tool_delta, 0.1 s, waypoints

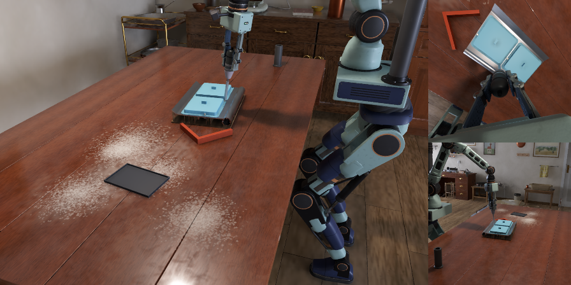R 57 363 1224, -10 99 9, -63 -14 76, 36. Base. Camera 554, 0 49 87, 100 0 0

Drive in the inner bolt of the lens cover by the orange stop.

R499501500500500498490 B500500500
